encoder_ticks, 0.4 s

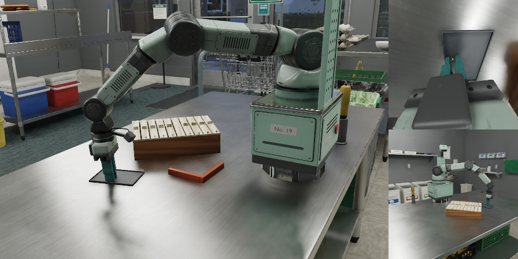R joints -48 75 -17 62 23 50 0, 463 350 16, -6 -4 -100, 45 -89 1, 12. Camera -332 1118 513, 51 -80 -31, -85 -53 -3
1506,2902,1856,2756,2306,2612,2050,12

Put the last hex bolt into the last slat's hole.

1507,2903,1856,2753,2306,2614,2050,0
